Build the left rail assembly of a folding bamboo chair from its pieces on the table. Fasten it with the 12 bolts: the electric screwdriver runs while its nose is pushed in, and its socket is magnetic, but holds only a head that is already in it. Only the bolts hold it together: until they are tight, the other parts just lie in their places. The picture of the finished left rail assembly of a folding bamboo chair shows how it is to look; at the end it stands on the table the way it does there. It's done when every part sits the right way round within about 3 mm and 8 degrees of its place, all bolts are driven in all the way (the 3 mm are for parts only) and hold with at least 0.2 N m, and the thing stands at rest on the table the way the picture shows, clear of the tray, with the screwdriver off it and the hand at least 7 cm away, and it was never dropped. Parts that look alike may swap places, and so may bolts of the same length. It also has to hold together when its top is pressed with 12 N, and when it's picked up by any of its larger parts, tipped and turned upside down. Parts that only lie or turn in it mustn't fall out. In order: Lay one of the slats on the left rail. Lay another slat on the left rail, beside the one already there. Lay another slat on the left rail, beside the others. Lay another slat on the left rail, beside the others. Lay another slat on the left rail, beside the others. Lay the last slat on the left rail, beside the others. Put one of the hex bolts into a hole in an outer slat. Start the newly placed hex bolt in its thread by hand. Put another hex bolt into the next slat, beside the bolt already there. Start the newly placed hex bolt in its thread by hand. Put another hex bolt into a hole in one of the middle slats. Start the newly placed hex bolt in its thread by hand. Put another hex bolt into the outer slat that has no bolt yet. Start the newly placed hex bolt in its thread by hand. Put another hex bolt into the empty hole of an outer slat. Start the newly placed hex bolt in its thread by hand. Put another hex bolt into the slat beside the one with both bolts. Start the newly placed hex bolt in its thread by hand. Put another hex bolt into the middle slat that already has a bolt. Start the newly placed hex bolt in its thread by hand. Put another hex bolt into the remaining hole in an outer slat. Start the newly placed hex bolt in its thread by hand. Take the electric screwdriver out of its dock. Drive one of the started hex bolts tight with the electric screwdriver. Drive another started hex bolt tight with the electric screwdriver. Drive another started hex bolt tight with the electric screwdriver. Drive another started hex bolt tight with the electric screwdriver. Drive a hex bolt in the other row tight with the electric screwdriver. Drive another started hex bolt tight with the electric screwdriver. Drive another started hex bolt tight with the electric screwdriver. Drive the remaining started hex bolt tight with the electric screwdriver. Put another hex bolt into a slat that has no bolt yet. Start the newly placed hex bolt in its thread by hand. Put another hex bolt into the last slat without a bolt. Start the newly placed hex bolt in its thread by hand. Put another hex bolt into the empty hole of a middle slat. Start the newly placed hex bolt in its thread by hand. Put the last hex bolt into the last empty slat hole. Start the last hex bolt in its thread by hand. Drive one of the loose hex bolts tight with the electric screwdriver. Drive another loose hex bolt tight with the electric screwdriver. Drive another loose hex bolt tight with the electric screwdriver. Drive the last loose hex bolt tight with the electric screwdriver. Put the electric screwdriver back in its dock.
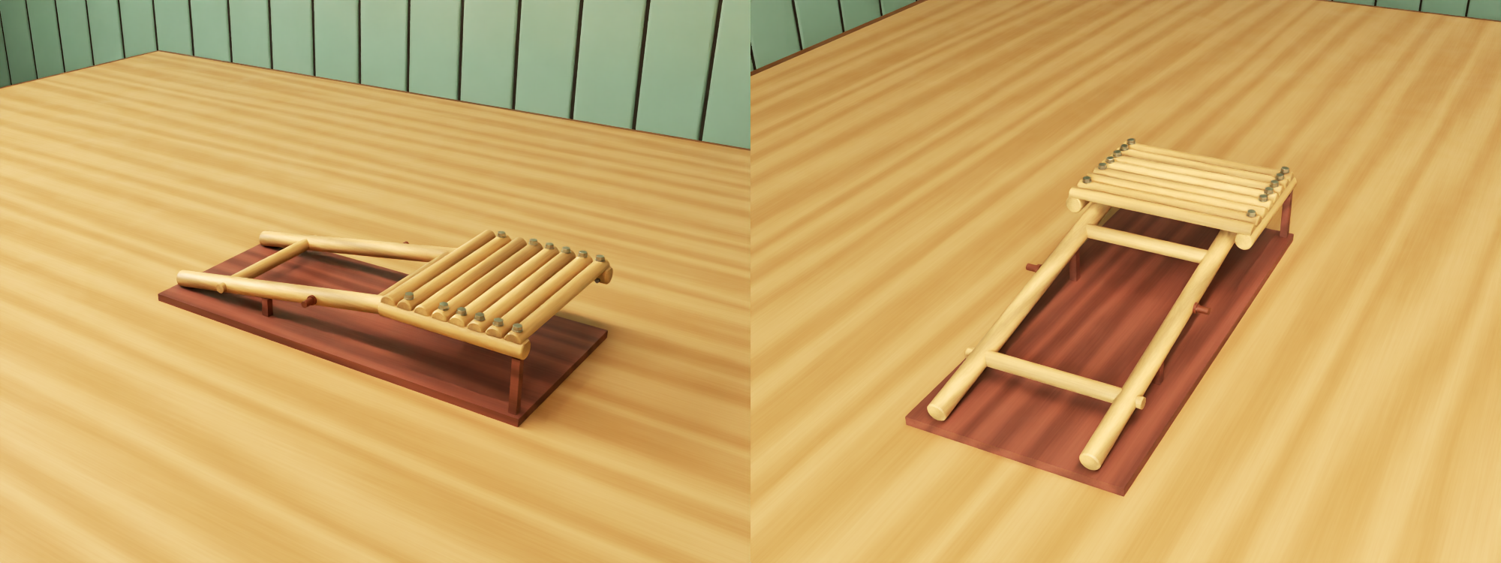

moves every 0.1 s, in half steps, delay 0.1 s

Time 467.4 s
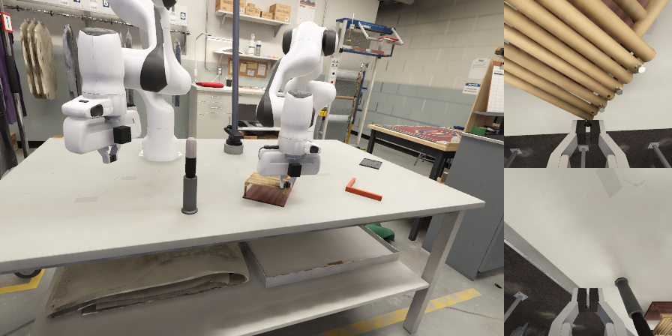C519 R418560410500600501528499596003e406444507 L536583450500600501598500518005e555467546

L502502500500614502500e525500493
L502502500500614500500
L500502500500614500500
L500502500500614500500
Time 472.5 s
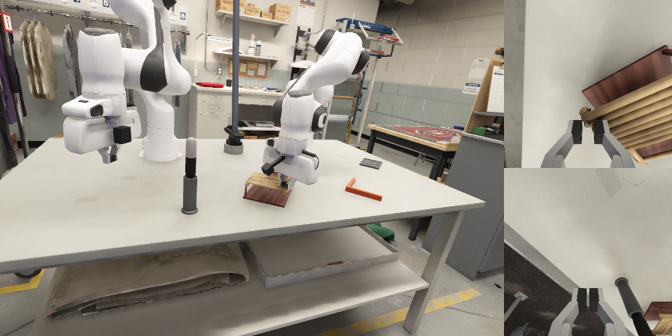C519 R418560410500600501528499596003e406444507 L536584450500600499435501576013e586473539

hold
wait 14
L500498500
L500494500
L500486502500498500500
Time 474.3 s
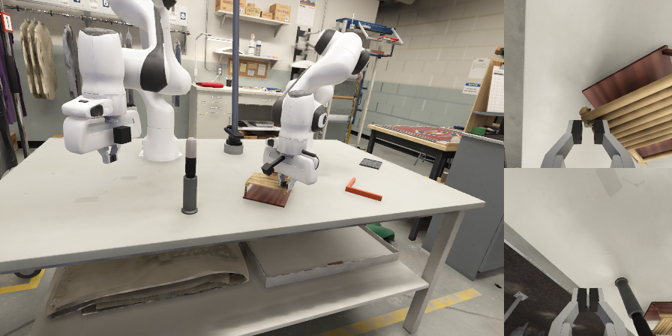C519 R418560410500600501528499596003e406444507 L536584450500600499435501576013e586473539

L502478502500496500509
L507468507500490502500
L515464512500480502500
L526462521498466502500
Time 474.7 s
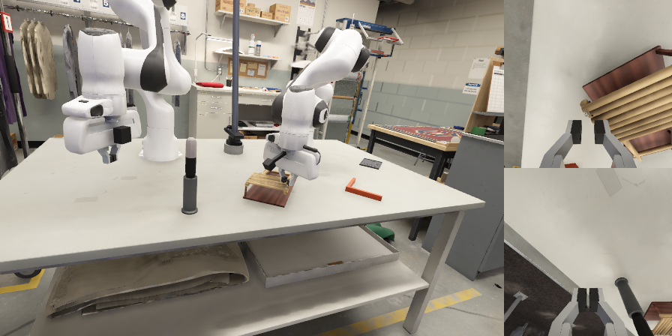C519 R418561410500600501528499596003e406444507 L536579450500600499432501573021e586470541

L537464532496452504500
L546474543496440504500
L551488548494432503500
L553498552494426503500
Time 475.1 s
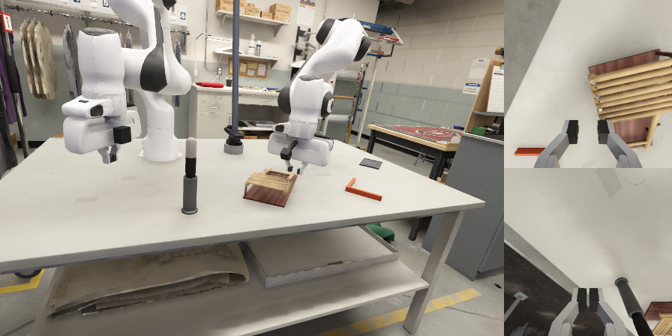C519 R418561410501600501528499596003e406444507 L542572455499600496415501553022e587460550

L555498552492424503500
L555498552492424501500
L554500554492424499500
L554502554492424497500
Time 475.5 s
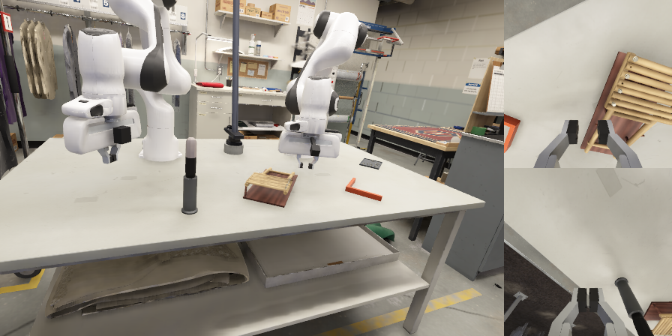C519 R418561410501600501528499596003e406444507 L554571468501599490400501494022e585451560

L555502552494424497500
L557502552494424495500
L558502557495424493500
L556502556495424493500
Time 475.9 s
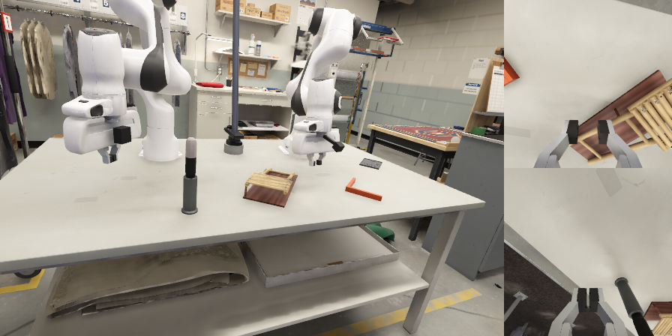C519 R418561410501600501528499596003e406444507 L564572478508599487415500447022e581445569

L554502554495424493500
L554502554497424492500
L556500556499424490500
L556498558501424490500
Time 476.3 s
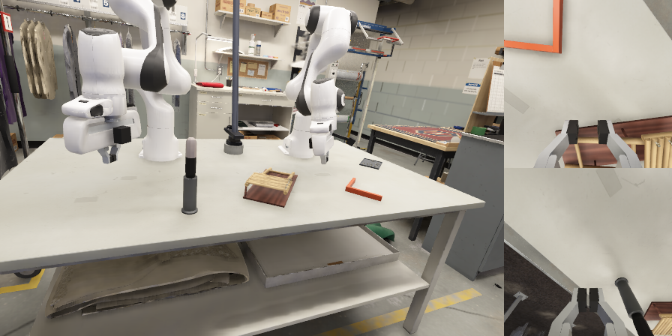C519 R418561410501600501528499596003e406444507 L577572491521597492464500407022e579441576

L554500560501424492500
L554500558501424492500
L554498554503424490500
L553498552505424490500
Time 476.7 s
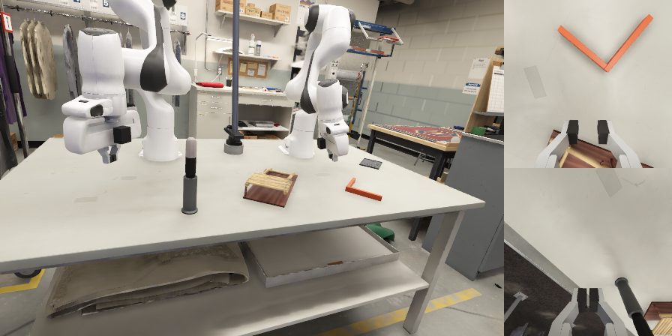C519 R418561410500600501528499596003e406444507 L588572504527596506519500402022e579439582

L553500554507424493500
L554502558507424493500
L556500558507424493500
L556500556509424495500
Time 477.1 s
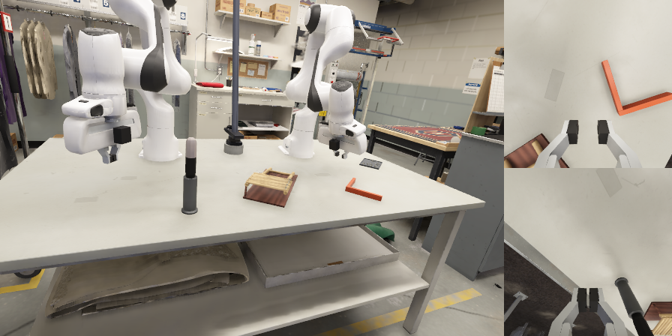C519 R418561410500600501528499596003e406444507 L599572516524594524569501428022e580438585

L556498554508422497500
L553500554508422497500
L551500552510424497500
L549500552510424499500
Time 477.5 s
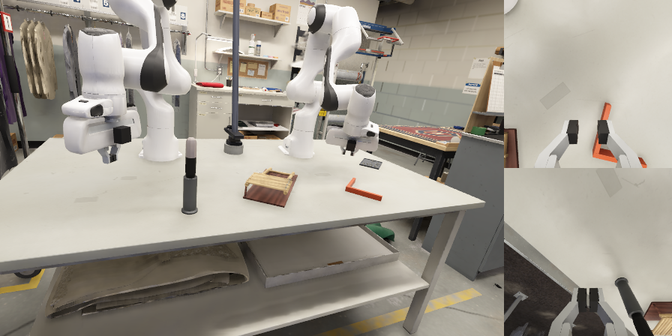C519 R418560410500600501528499596003e406444507 L610572527509592539597501477022e583438586

L547500551510424501500
L549498554508424503500
L552498556508424503500
L554496556508424503500
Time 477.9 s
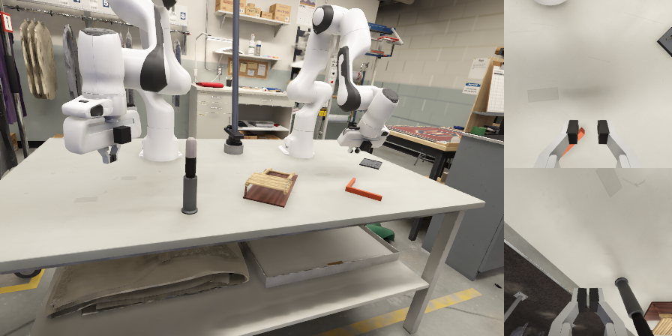C519 R418561410500600501528499596003e406444507 L620572539484589543595501532022e587438587

L553498554510424505500
L553500552507424507500
L555502552505424507500
L557502550503424506500
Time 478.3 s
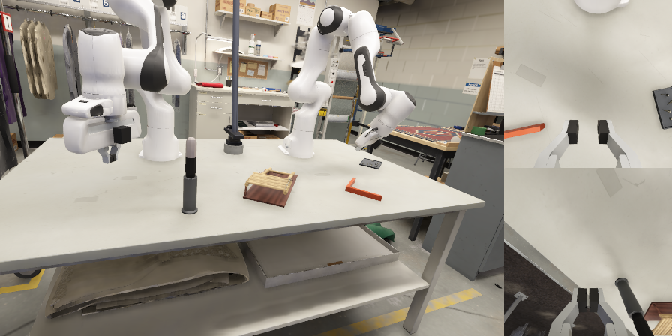C519 R418560410500600501528499596003e406444507 L631571550460586532562500578022e593439590

L557502548503424508500
L557502548503424508500
L557500550501424508500
L555500552499424508500
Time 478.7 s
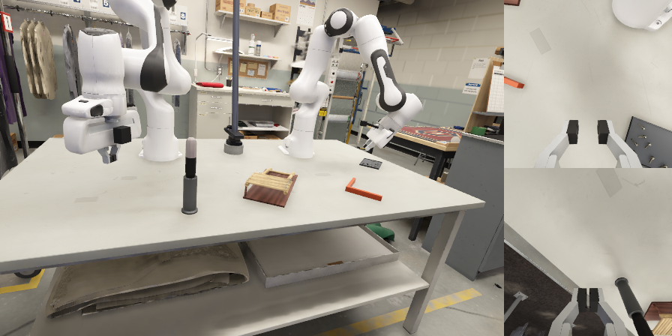C519 R418560410500600501528499596003e406444507 L643572561444583506511500599022e599440592

L555500552497424508500
L553500550497424508500
L553498548497424508500
L553500546495424508500
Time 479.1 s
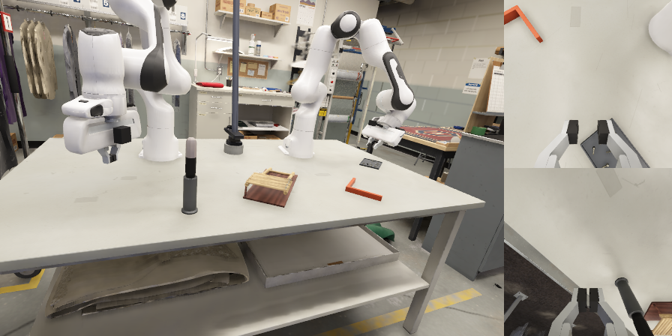C519 R418560410500600501528499596003e406444507 L654572571445579473456500590022e604441596

L557502548493422505500
L559510549493424505500
L559518549492428503500
L556534544492434503500
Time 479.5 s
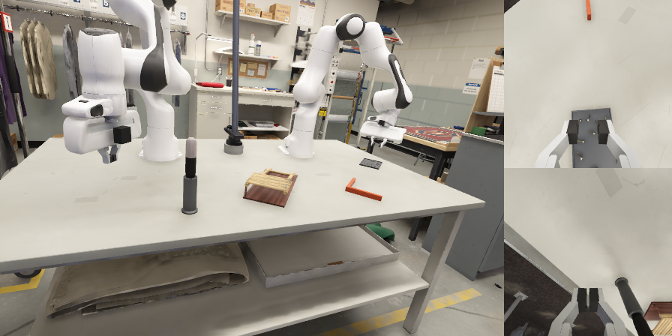C519 R418560410500600501528499596003e406444507 L664572580462576446418500558022e607442600

L552548540494438501500
L541562535496446502500
L533570530496456500500
L524568523496468498500
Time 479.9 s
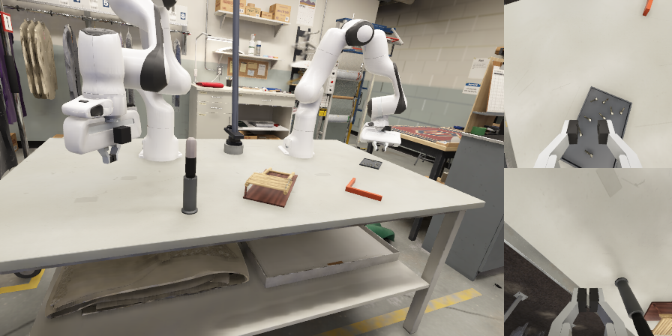C519 R418560410500600501528499596003e406444507 L675580589490572431401500514022e617447599

L517556514498478498500
L509536507498488498500
L504522502
L500512500
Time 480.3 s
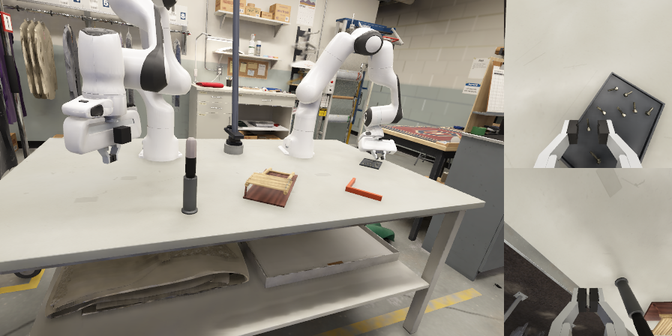C519 R418560410500600501528499596003e406444507 L680593594506570429400500491022e627455597

hold
hold
hold
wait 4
L500502502500498500489
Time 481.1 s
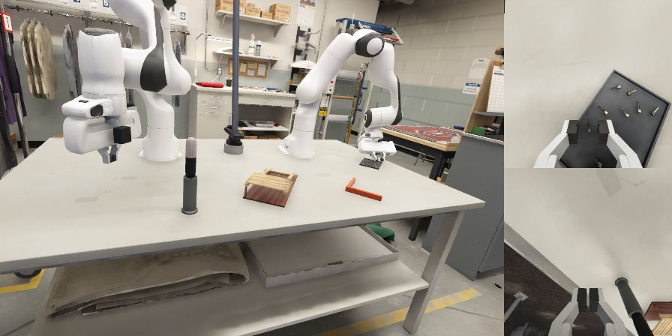C519 R418560410500600501528499596003e406444507 L680594594507570429400501491022e629456596

L498504504500494500500
L497506506500490500500
L498506504500490500500
L500506502500490500500
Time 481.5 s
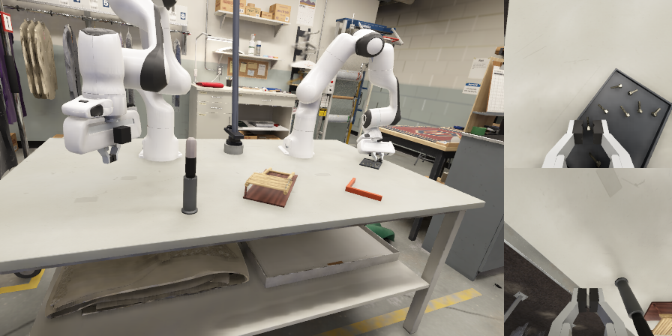C519 R418560410500600501528499596003e406444507 L680595595510570429401501487011e629456596

L498506502500490500500
L500504502500490500500
L500504502500490500500
L500504500500492500500
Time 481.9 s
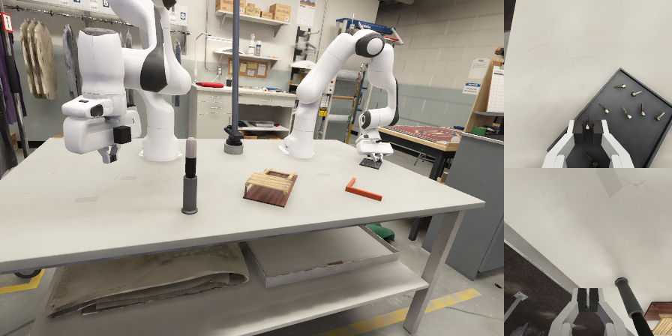C519 R418560410500600501528499596003e406444507 L680596595515570430402501479011e629456596

L500504502
hold
L502502500
hold
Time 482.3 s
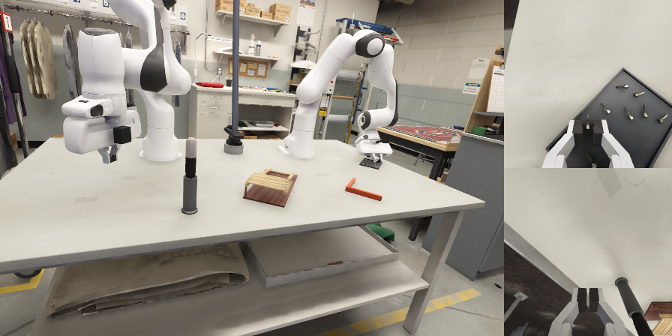C519 R418560410500600501528499596003e406444507 L680597595517570431403501477011e629456596

L500502500
L500502502
L498502502
L498502500
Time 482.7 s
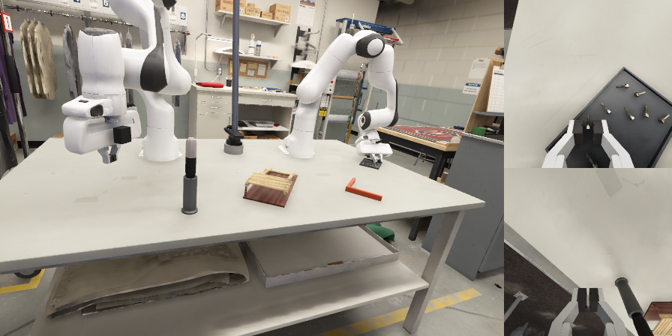C519 R418560410500600501528499596003e406444507 L680597595517570431403501477011e630456596

hold
L500502500
L500502500
L500504500
hold
L500500500
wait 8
L502498498
L502496498
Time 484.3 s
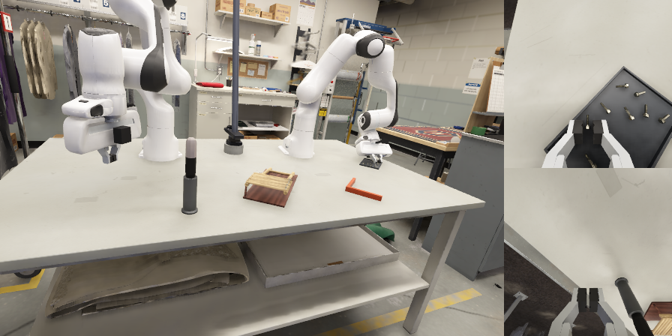C519 R418560410500600501528499596003e406444507 L680598595517570431403501477011e630457596

L502496500500498500500
L500500502
L500502500
hold
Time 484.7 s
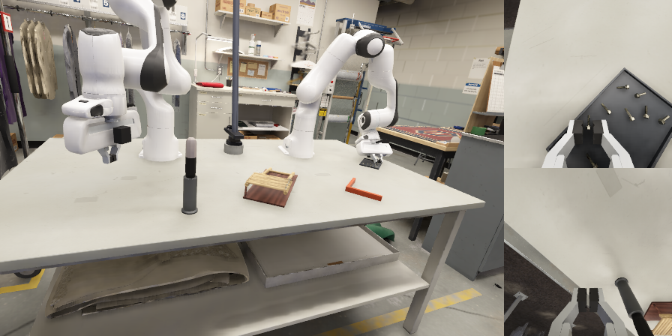C519 R418560410500600501528499596003e406444507 L680597595517570431403500476011e629456596

L500502500
L500504500
hold
L500504500
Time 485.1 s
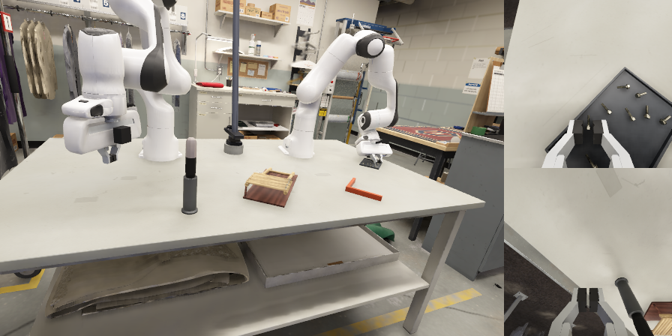C519 R418560410500600501528499596003e406444507 L680598595517570431403500476011e630457596

hold
L500500500
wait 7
L500500500500500500497
L498500500500500500497
L498500500500500500497
L500500500500500500497
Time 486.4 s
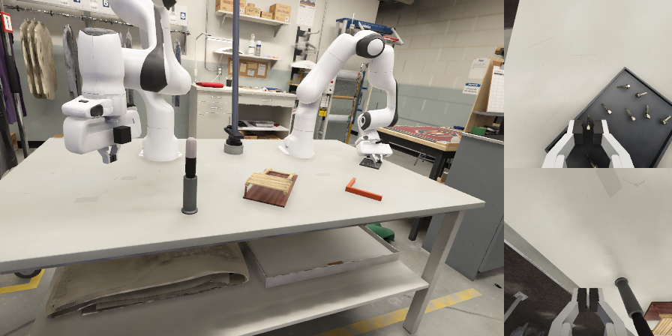C519 R418560410500600501528499596003e406444507 L680598595517570431403500476007e630457596

hold
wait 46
L500498500
L500496498
L500488498
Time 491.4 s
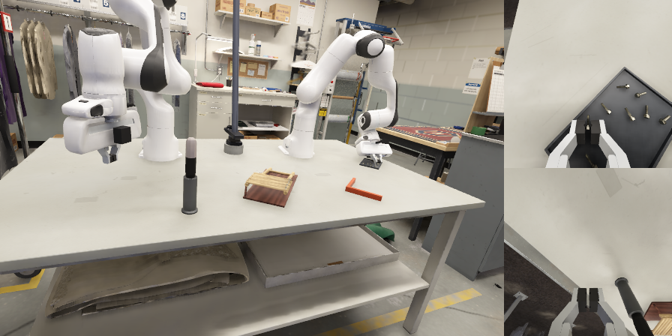C519 R418560410500600501528499596003e406444507 L680598595517570431403500476006e630456596

L498480496
L495464489
L490448481
L489430473
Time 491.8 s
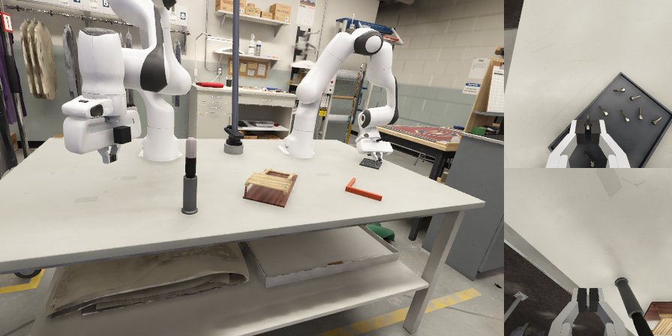C519 R418560410500600501528499596003e406444507 L679593594517570431403500476006e626453597

L486420464
L479422453
L470434446
L463454436
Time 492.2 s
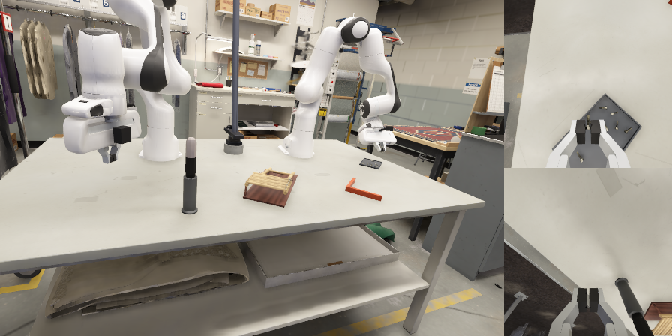C519 R418560410501600501528499596003e406444507 L676578587518570431403501476006e609442601

L460470419
L458486407
L455494399
L453500398
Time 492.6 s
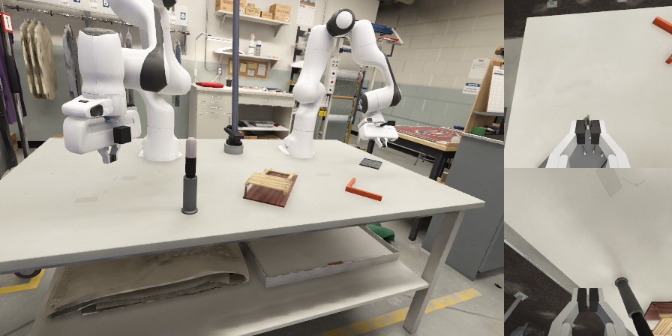C519 R418560410500600501528499596003e406444507 L669571571518570431403501476006e597438603

L452500400
L450502402
L450504402
L448504404
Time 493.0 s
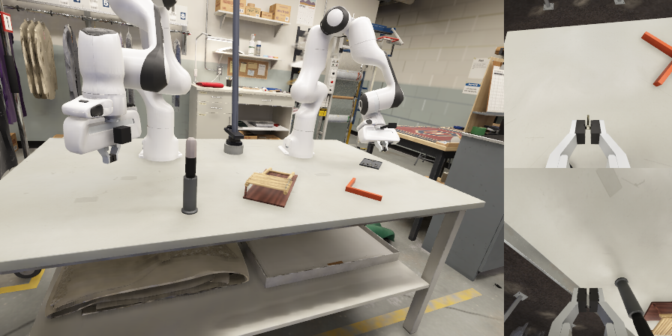C519 R418560410500600501528499596003e406444507 L659571550518570431403501476006e593438598

L446500408
L441496409
L439498409
L435500409500502502500
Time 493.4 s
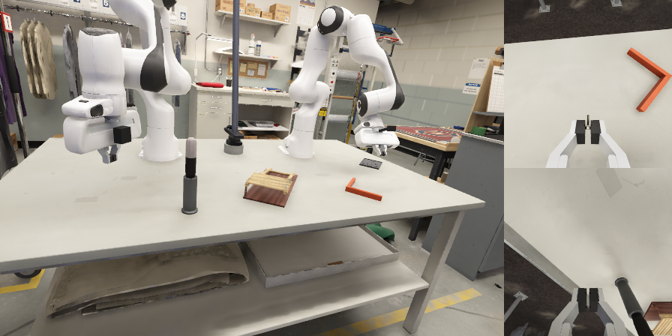C519 R418560410500600501528499596003e406444507 L648571530518570431403501476006e592438591

L433500412500504502500
L431498414502506500500
L431498416504508500500
L426500420506512501500
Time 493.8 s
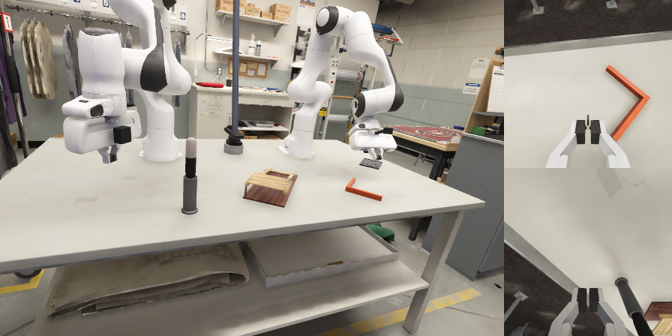C519 R418560410500600501528499596003e406444507 L637571514517571431403500477006e590440584

L422504425508514503500
L417504429510518503500
L416502437514522502500
L416500443516526500500
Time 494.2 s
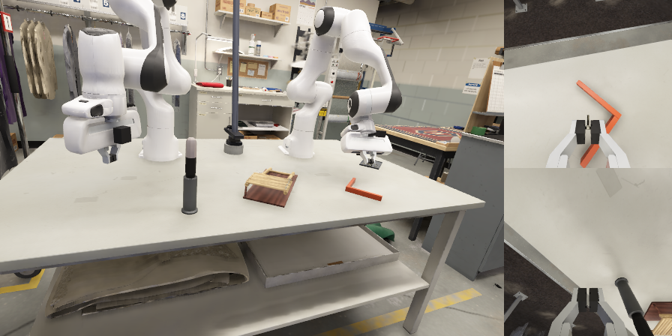C519 R418560410500600501528499596003e406444507 L619571495509575434401500487006e588442576

L417502449520530500500
L425504454522532498500e511518469
L445502468516526498500
L468500482510518497500
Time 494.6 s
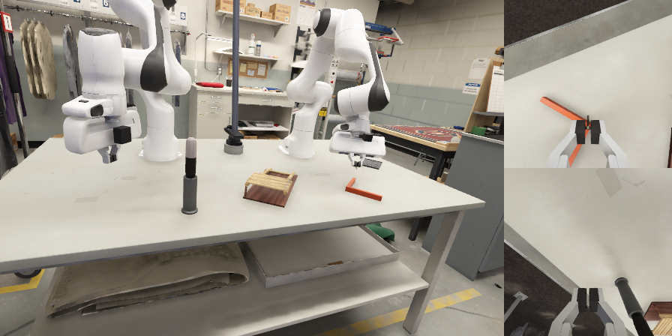C519 R418560410500600501528499596003e406444507 L602572484496584445400500508006e587446569

L479498490508514497500
R500500500 L479496488508514497500
L477496487508516497500
L473496489508516497500
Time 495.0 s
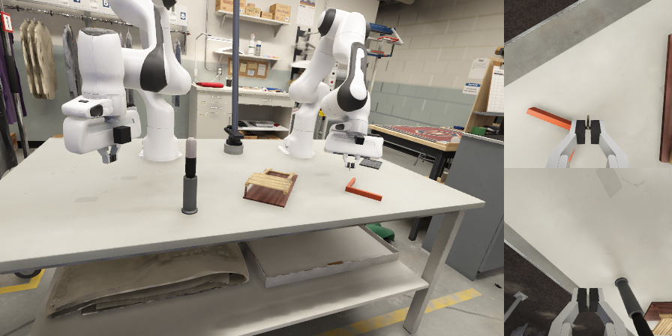C519 R418560410500600501528499596003e406444507 L596572481491588453402500519006e592447568

L473494489508514497500
L467496488511518495500
L457498485513526493500
L447500486517530492500e458498497
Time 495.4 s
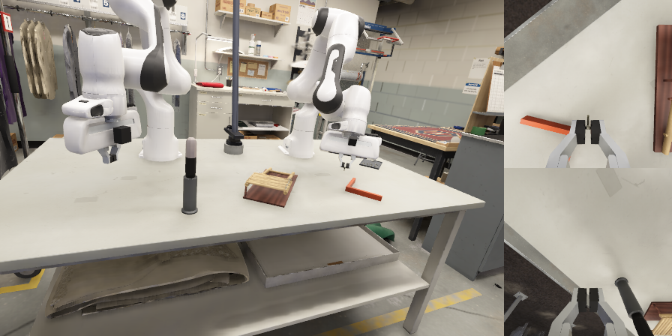C519 R418560410500600501528499596003e406444507 L591572478488591460404500529006e584445569

L447498484517530490500e446500494
L447498486517532488504e436504493
L449500490517532488500e434506495
L447498492515530488500e434508495
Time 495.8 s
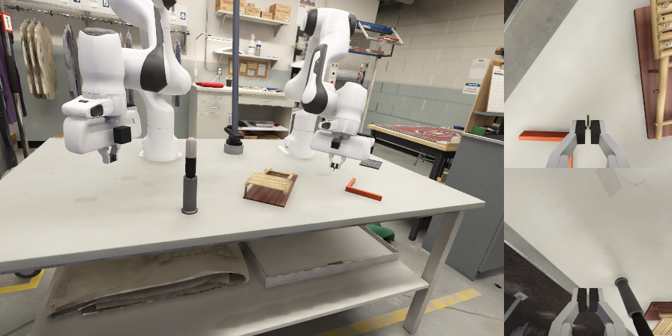C519 R418560410500600501528499596003e406444507 L579572475486596477414500551006e574445568

L445498492516532486500e438512495
L424502494520542478500e426518494
L404504496523552472500e416524495
L391502500522558466500e411528502
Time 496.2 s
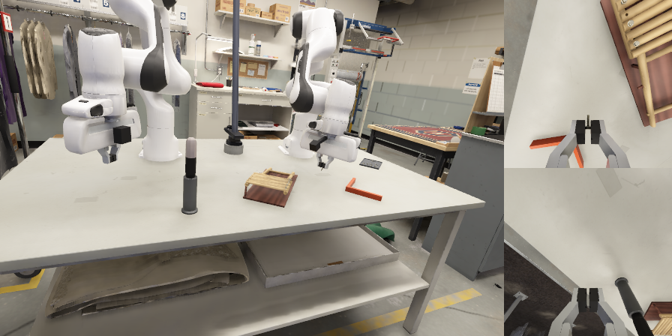C519 R418560410500600501528499596003e406444507 L567572473493599493430500572006e561448566

L393498505520558464500
L392498510516558464500e420528515
L396500513512556463500e411534527
L396502515506556462500e399542539
